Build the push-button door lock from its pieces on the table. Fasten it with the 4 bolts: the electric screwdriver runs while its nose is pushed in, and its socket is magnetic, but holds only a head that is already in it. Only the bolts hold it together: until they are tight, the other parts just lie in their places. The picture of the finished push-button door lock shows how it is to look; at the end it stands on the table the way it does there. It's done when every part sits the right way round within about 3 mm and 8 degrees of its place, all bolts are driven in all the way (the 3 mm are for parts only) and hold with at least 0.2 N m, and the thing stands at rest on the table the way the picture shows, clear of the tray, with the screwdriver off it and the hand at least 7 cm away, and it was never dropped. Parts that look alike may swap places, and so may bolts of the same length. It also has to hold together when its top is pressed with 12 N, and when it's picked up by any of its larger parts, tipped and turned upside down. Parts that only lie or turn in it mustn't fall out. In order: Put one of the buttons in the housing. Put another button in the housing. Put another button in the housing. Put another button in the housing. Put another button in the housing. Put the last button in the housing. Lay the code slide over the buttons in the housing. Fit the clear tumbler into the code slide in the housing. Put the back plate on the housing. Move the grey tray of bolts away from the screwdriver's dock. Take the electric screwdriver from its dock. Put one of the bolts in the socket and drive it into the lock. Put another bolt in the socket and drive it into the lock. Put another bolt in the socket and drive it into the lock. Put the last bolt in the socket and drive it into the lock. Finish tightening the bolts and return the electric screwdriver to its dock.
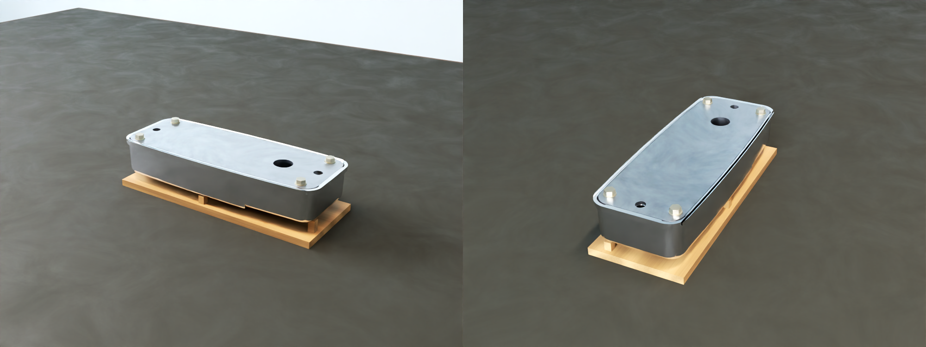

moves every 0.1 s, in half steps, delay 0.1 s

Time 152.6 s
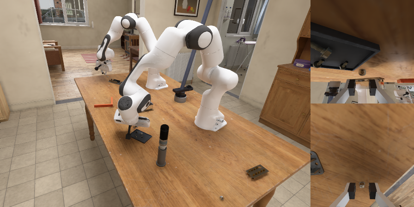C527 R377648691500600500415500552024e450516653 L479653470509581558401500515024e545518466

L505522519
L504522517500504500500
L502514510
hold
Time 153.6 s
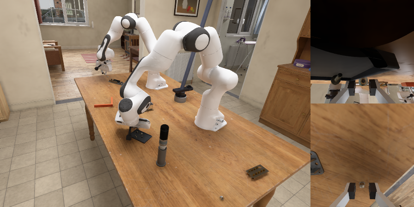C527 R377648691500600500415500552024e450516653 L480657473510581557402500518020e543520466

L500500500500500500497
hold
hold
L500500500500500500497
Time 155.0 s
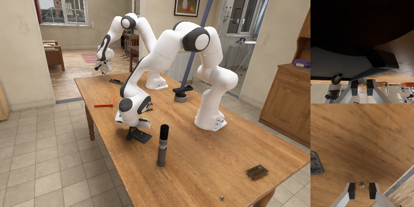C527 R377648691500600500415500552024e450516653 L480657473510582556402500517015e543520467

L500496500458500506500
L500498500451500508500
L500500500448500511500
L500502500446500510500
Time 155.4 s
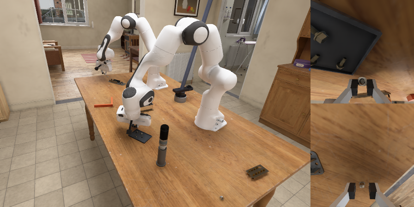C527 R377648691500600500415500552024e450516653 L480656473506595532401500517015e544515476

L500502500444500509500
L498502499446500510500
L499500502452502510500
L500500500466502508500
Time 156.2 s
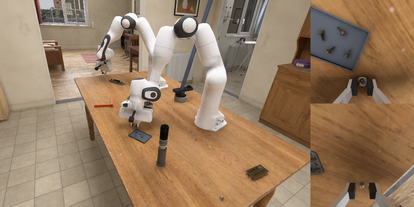C527 R377648691500600500415500552024e450516653 L480656473496598480402499517015e541515504

hold
L500502500
L502504501
L501506503498500499500
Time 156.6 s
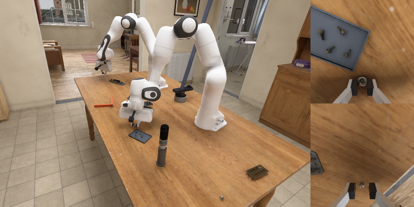C527 R377648691500600500415500552024e450516653 L480656473496598480402500517015e541515505

L501504507
L501502509
hold
hold
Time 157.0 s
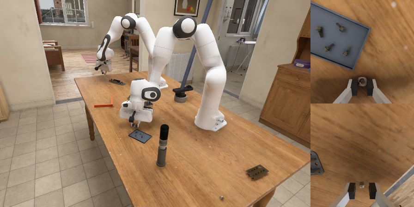C527 R377648691500600500415500552024e450516653 L480657474496598479402500518015e541516506

hold
hold
L500500500500500500509
hold
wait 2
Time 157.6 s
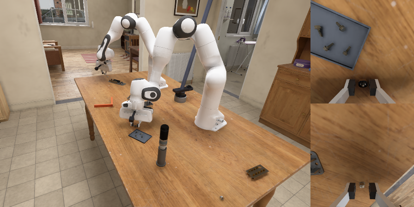C527 R377648691500600500415500552024e450516653 L480657474496598479402500518024e541516506

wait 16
L500498500500502500500
L500488500501506498500
L500478500502514496500
L499468502502526494500
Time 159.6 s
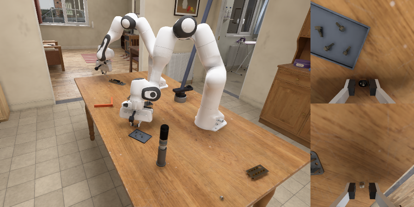C527 R377648691500600500415500552024e450516653 L480656474496598479402501519024e542515506

L502464501504540491503
L500462500506552490500
L500466500507562488500
L502472501507566488496
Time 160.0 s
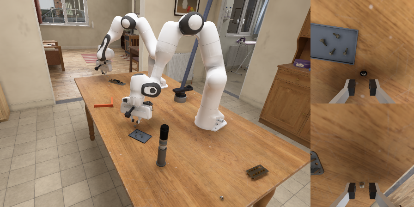C527 R377648691500600500415500552024e450516653 L480649474497598483411505546027e548509500

L503478499508566490500
L504488500508566490500
L504500500508566492506
L503512499509566493500
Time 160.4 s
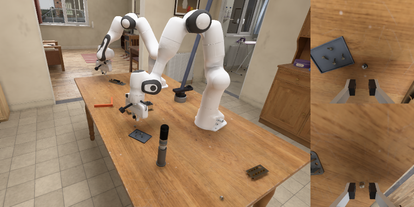C527 R377648691500600500415500552024e450516653 L481644475497599489446508584023e553506493

L502520496509564493500
L501524498509562495500
L500524500508556497500
L500520500507546499500
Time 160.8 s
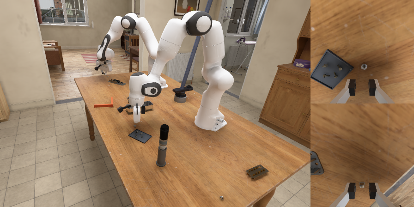C527 R377648691500600500415500552024e450516653 L481648474499600496492504600022e551508487

L500512500504532500500
L502506501502516501500
hold
hold
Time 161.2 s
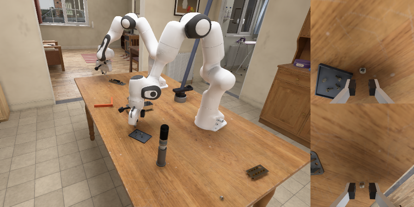C527 R377648691500600500415500552024e450516653 L481651474499600500517500598022e549509483

hold
hold
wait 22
L500508500501498498500
L499522502501496498500
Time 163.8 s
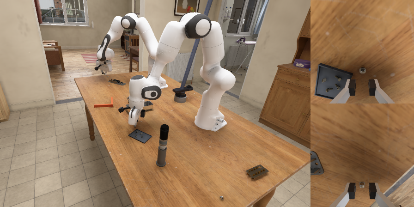C527 R377648691500600500415500552024e450516653 L481651474499600500517500598022e549509483

L499532502501496498500
L499528502
L500518500
L499508502
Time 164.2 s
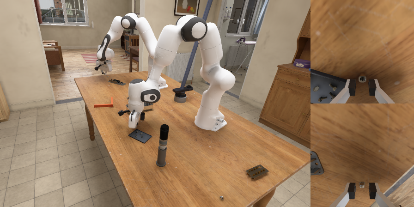C527 R377648691500600500415500552024e450516653 L481656475500600500515500599022e545513482

hold
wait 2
L500500500500498500478
hold
L500500500500500500500
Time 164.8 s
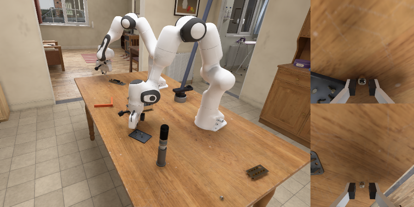C527 R377648691500600500415500552024e450516653 L481657475500600500515500599022e544513482

hold
hold
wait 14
L500494500
L501482503
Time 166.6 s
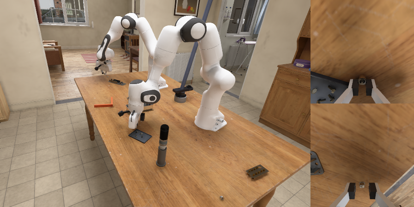C527 R377648691500600500415500552024e450516653 L481657475500600500515500599012e544513482

L501468509500504500500
L500454522500508500500
L500448537500512500500
L500446556500516500500
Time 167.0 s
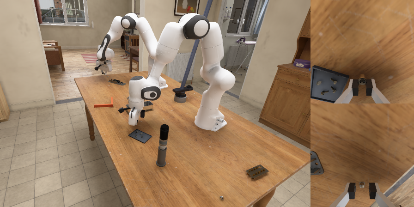C527 R377648691500600500415500552024e450516653 L481651477500600500518500598012e549509484

L503454575501520498500
L505462587501524498500
L506470594500528500500
L504476599500530500500
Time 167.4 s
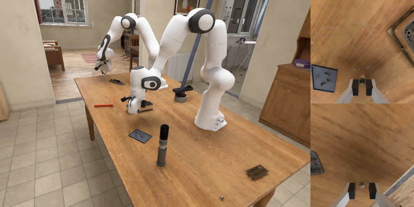C527 R377648691500600500415500552024e450516653 L482641492500600500532500595012e557504490

L504484599500534500500
L502490598500538500500
L502498594500544500500
L501508585501552498500
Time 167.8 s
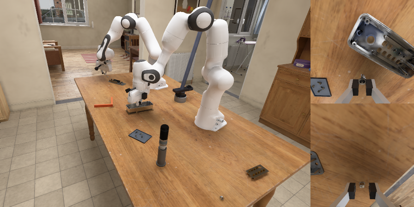C527 R377648691500600500415500552024e450516653 L483637513500600500554501584012e559502496

L501516570501554498500
L502524553500548500500
L502528536502538501500
L500526520502524501500
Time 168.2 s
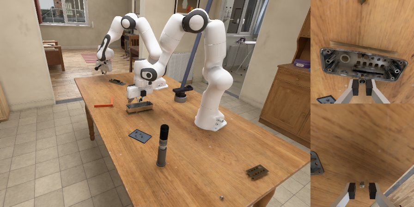C527 R377648691500600500415500552024e450516653 L483640528500600499582500557012e555505498

L501518509502512501500
L500510504
hold
L500500500500500500500
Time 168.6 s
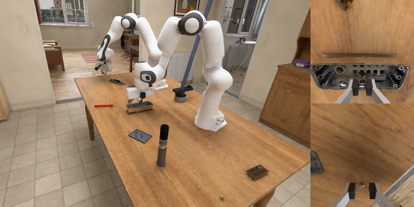C527 R377648691500600500415500552024e450516653 L483644531500600500588500547012e551507499

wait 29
L501502498
L500514496
L502528496500502500500
L502532496
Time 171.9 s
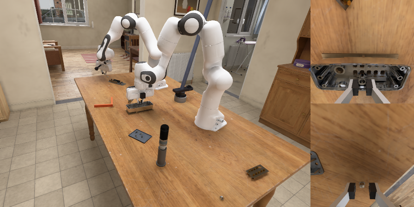C527 R377648691500600500415500552024e450516653 L483645531500600500588500547012e550507498

L501528498
L500522500
L499516502
L499508502
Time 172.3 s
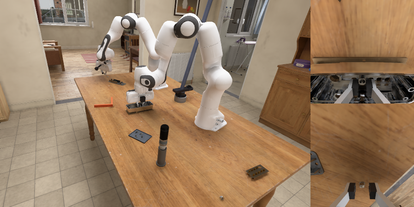C527 R377648691500600500415500552024e450516653 L483651530500600500589500546012e545511499

L499506502
L499506502
L498506499
L498502499
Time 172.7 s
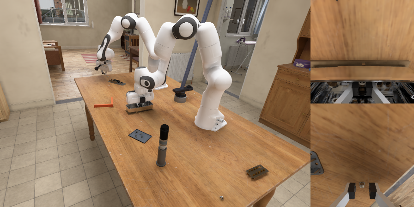C527 R377648691500600500415500552024e450516653 L483653531500600500589500546012e544512499

hold
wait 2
L500500500500500500514
L500500500500500500505
hold
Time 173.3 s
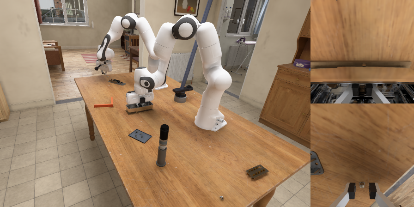C527 R377648691500600500415500552024e450516653 L483653531500600500589500546013e544512499

L500494500
L500486500
L500476500
L500470500
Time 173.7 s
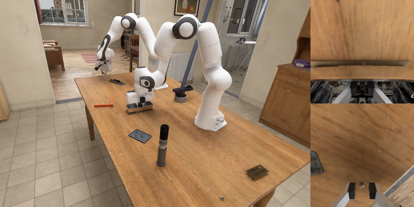C527 R377648691500600500415500552024e450516653 L483652531500600500589500546017e545511499

L500468500
L502472501
L503482499
hold
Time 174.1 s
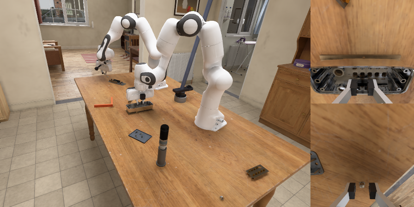C527 R377648691500600500415500552024e450516653 L483646531500600500589500546017e550508498

hold
hold
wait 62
R502500501 L498496499
R507502509500498500500 L492480492502498501500
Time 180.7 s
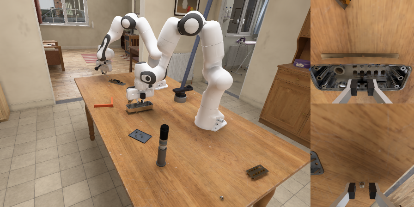C527 R377648691500600500415500552024e450516653 L483645531500600500589500546017e550507498

R514506523500494500500 L485460485505494504500
R523510533500490500500 L478440474508490506500
R526512537500488500500 L476426468511486505504
R523512533499490502500 L470416462515482506500
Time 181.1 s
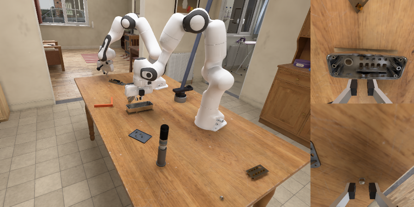C527 R380650696500600500412500547024e450516655 L480635527497600504586501551017e556504497

R517510527499494502500 L469412459518480508500
R510506513500496500500 L466412456523476507500
L466414456527472507500
L463422454534468508500
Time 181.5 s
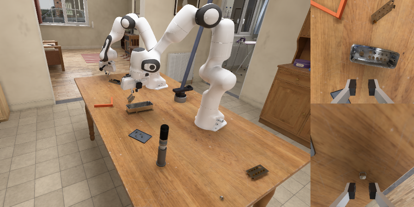C527 R383651700500600500410500543024e450516659 L473617518490598518577496564021e569498497

L461428453538464507500
R500500500 L460440455546458504500
L463450459553456503500
L465470464556458500500
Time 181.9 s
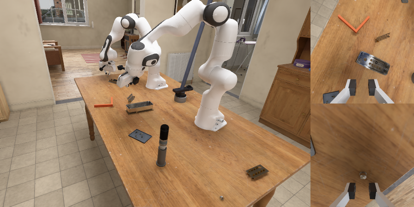C527 R383651700500600500410500543024e450516659 L465602508477588542557477579021e576496497

L466486468557460498500
L470502474561462493500
L472510478564466492500
L476518486566470488500
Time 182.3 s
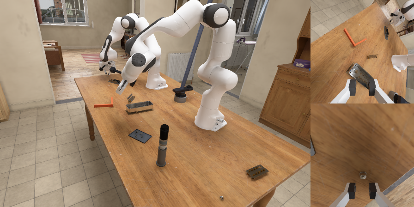C527 R383651701500600500410500543024e450516659 L459599503464568564535446577021e571497491

L480524492566474486500
L482528497568478483500
L484530502568482483500
L485528509563486483500
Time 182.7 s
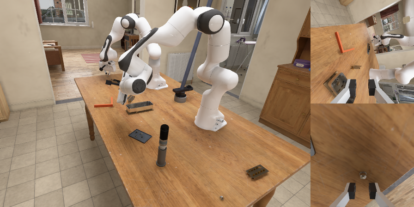C527 R383651701500600500410500543024e450516659 L454604500454532583513410542021e561503480

L486526514559490483500
L486518522547496487500
L485514526532498492500
L487508527517500496500
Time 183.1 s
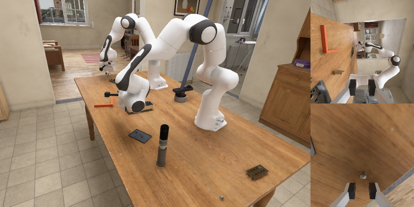C527 R383651700500600500410500543024e450516659 L450608504450504587501400505021e551512470

L489506521
L495500513501500498500
hold
hold
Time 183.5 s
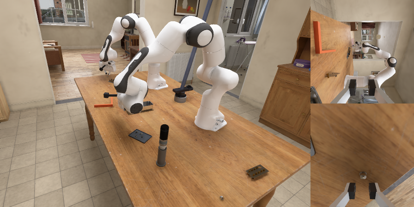C527 R383651701500600500410500543024e450516659 L448609507450500587500400500021e548515469

L500502500
hold
hold
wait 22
R500506500
